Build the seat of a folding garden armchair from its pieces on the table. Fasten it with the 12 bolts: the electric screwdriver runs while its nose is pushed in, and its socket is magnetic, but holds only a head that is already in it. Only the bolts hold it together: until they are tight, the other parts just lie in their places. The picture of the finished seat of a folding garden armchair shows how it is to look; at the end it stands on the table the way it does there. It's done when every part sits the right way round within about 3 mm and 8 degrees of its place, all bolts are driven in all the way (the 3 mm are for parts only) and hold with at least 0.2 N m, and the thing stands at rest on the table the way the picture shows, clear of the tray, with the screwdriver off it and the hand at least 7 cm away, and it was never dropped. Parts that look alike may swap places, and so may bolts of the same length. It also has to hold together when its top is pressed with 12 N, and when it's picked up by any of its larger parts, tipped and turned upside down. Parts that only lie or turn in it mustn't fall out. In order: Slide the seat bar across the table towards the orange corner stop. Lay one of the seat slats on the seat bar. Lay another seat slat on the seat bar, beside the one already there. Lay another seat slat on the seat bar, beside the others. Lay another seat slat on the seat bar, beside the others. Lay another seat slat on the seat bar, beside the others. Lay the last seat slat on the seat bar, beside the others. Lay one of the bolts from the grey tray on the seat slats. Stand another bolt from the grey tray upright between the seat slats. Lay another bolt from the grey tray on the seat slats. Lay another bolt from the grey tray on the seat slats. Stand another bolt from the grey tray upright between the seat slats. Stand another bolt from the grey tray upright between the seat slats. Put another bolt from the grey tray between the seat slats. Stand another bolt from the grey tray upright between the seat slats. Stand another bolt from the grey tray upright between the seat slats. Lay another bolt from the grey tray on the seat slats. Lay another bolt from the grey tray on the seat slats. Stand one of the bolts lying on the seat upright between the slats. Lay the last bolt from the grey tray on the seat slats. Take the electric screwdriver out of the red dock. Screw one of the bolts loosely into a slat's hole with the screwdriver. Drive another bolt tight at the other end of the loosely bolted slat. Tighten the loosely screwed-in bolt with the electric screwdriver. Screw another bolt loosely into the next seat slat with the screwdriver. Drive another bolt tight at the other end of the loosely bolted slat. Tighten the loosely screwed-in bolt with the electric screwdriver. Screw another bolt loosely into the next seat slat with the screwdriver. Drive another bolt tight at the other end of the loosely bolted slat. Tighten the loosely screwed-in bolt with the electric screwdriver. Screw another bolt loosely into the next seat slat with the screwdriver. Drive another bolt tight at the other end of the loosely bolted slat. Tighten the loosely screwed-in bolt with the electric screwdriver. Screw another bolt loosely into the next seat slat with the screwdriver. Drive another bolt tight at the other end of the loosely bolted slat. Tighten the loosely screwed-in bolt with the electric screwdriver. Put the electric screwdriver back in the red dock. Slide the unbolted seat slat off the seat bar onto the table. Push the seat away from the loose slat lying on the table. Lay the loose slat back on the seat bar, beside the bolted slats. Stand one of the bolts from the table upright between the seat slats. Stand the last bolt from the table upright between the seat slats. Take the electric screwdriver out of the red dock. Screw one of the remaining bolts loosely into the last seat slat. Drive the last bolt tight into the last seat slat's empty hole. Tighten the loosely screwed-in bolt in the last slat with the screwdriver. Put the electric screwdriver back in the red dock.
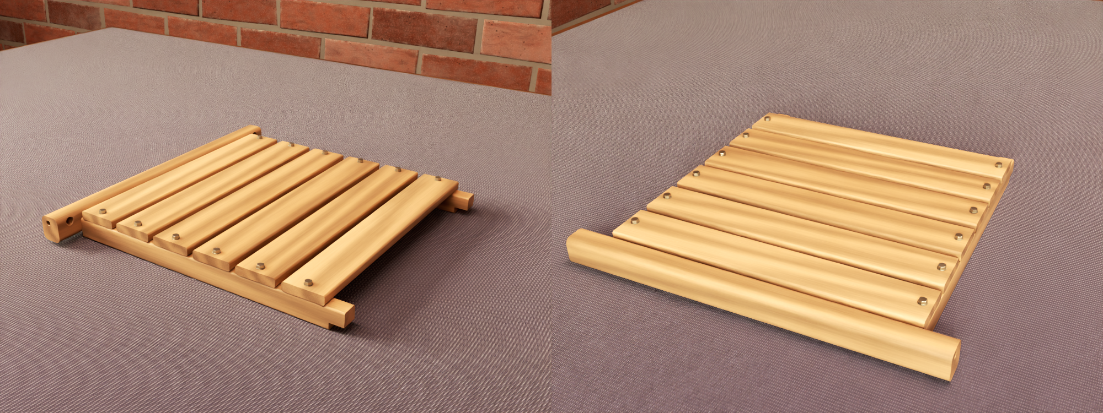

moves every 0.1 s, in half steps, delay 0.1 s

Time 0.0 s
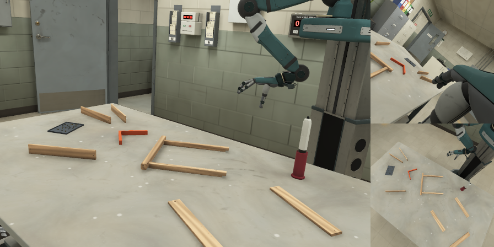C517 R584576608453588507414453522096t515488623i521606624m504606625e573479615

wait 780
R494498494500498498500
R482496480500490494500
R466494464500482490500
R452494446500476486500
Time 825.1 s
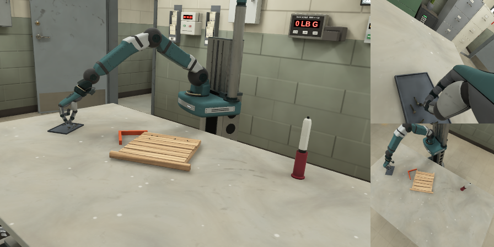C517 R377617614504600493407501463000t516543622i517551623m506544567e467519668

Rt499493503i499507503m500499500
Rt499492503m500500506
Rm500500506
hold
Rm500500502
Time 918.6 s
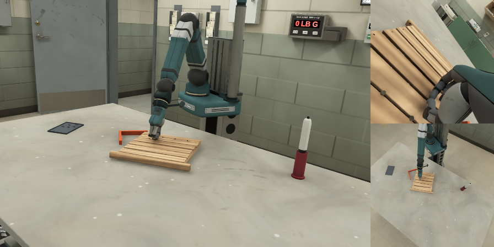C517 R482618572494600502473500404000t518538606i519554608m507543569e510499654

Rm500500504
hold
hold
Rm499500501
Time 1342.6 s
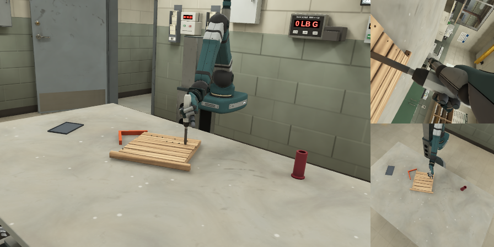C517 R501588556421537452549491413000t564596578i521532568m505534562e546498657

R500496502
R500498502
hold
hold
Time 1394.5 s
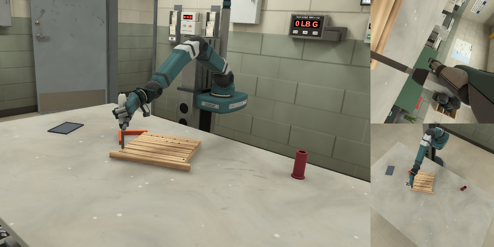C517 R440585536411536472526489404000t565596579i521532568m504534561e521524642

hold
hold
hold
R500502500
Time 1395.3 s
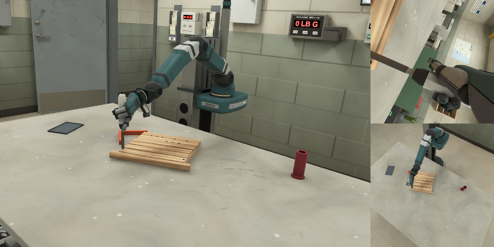C517 R440586536411536472526489404000t565596579i521532568m504534561e521524642

R500508500
R500508500
R500508500
R500510502
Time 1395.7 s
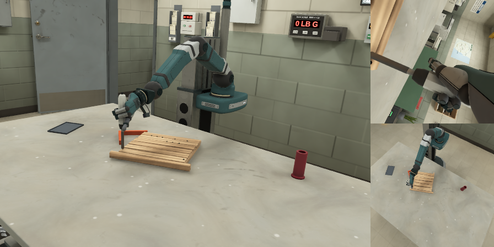C517 R440586536411536472526489404000t564596579i521532568m504534561e521524642

hold
hold
R500508500
hold
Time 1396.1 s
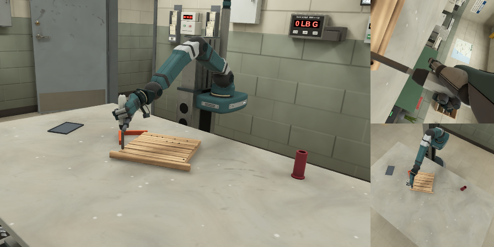C517 R440587536411536472526489404000t565596579i521532568m504534561e521525642

R500510500
hold
hold
R500510500
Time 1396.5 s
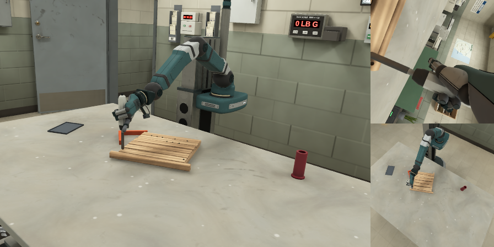C517 R440587536411536472526489404000t565596579i521532568m504534561e521525642

hold
hold
R500510500
hold
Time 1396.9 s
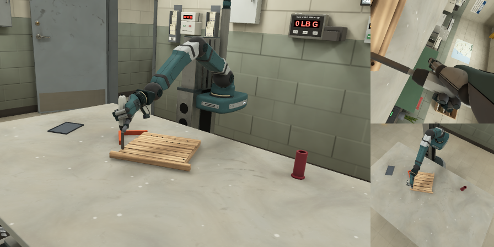C517 R440587536411536472526489404000t565596579i521532568m504534561e521525642

hold
R498510502
hold
R500510500
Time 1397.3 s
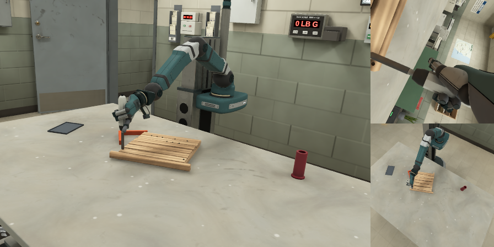C517 R440588536411536472526489404000t564596579i521532568m504534561e521525642

R500510500
hold
hold
R500512500
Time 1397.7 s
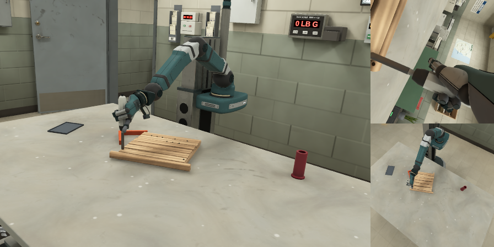C517 R440588536411536472526489404000t565596579i521532568m504534561e521525642

hold
hold
hold
hold
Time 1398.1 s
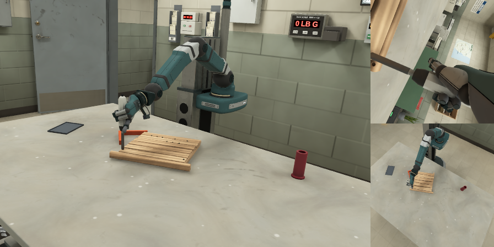C517 R440588536411536472526489404000t564596579i521532568m504534561e521525642

hold
hold
R496512502
R496512504
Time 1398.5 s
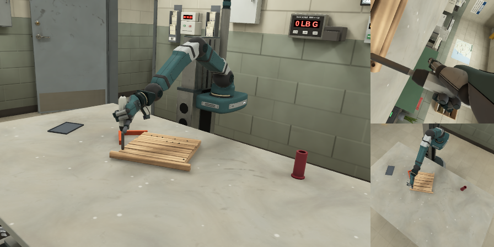C517 R440588536411536472526490404000t565596579i521532568m504534561e521525642

hold
hold
hold
R498510502
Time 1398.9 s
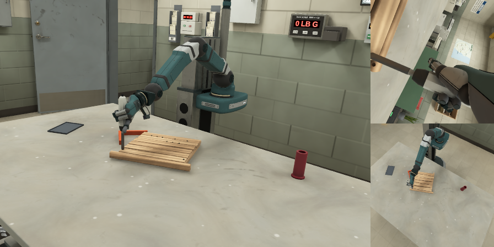C517 R440588536411536472526489404000t565596579i521532568m504534561e521525642

hold
hold
hold
hold
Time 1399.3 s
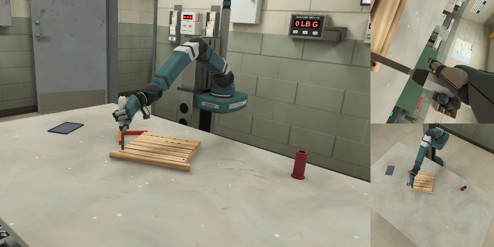C517 R440588536411536472526489404000t565596579i521532568m504534561e521525642

hold
hold
hold
hold
hold
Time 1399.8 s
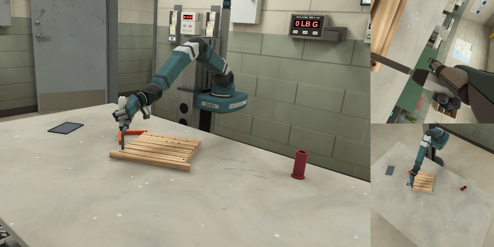C517 R440588536411536472526489404000t565596579i521532568m504534561e521525642

hold
hold
hold
hold
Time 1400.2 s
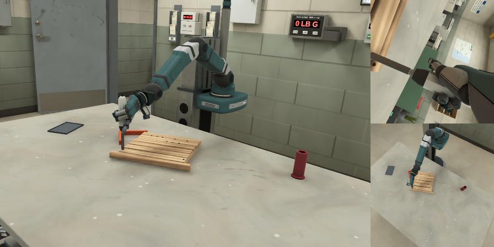C517 R440588536411536472526489404000t565596579i521532568m504534561e521525642

hold
hold
hold
hold
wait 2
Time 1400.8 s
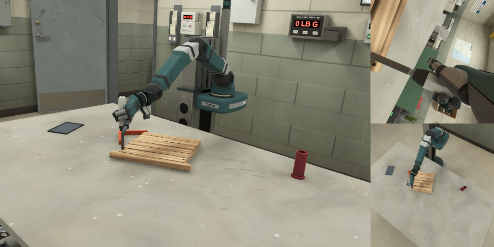C517 R440588536411536472526489404000t565596579i521532568m504534561e521525642

hold
hold
hold
hold
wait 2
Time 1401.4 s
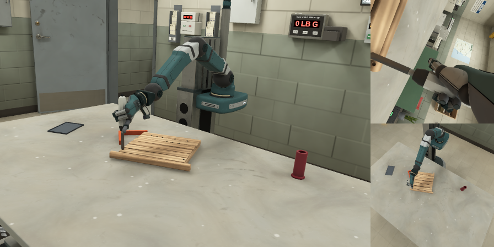C517 R440588536411536472526489404000t565596579i521532568m504534561e521525642

hold
hold
hold
hold
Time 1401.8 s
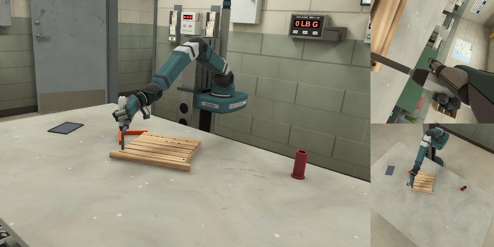C517 R440588536411536472526489404000t565596579i521532568m504534561e521525642

hold
hold
hold
hold
hold
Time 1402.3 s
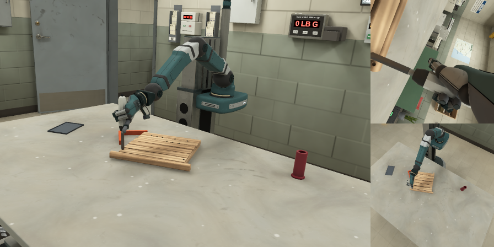C517 R440588536411536472526489404000t564596579i521532568m504534561e521525642

hold
hold
hold
hold
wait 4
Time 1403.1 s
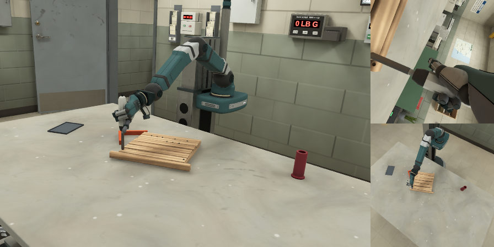C517 R440588536411536472526489404000t564596579i521532568m504534561e521525642

hold
hold
hold
hold
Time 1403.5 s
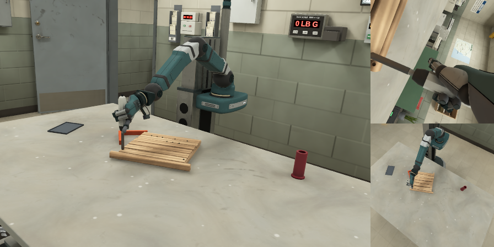C517 R440588536411536472526489404000t564596579i521532568m504534561e521525642

hold
hold
hold
hold
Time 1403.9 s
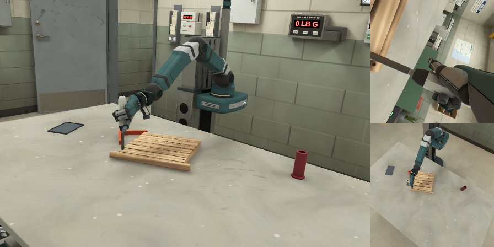C517 R440588536411536472526489404000t564596579i521532568m504534561e521525642

hold
hold
hold
hold
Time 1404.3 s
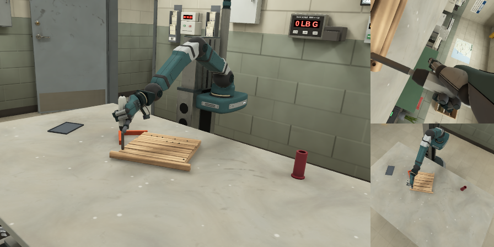C517 R440588536411536472526489404000t564596579i521532568m504534561e521525642

hold
hold
hold
hold
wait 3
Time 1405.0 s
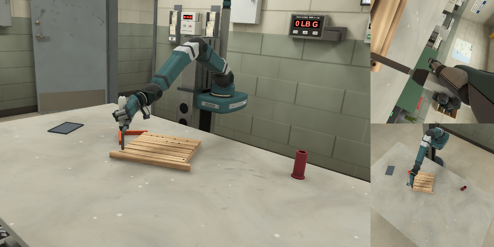C517 R440588536411536472526489404000t564596579i521532568m504534561e521525642

hold
hold
hold
hold
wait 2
